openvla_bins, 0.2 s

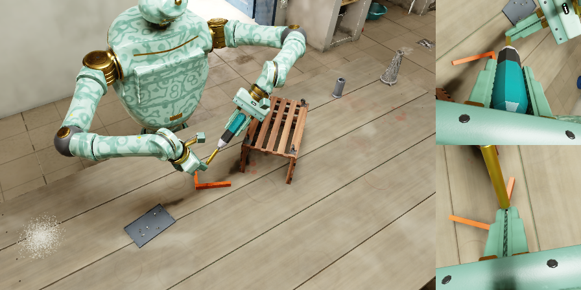R -50 70 1144, 49 34 80, 53 61 -59, 2. L 48 -51 1106, -57 77 29, -82 -56 -12, 29. Base. Camera 1038, 1 -70 -72

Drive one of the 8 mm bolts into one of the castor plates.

128 128 128 128 128 128 1 129 128 128 128 128 128 0 128 128 128
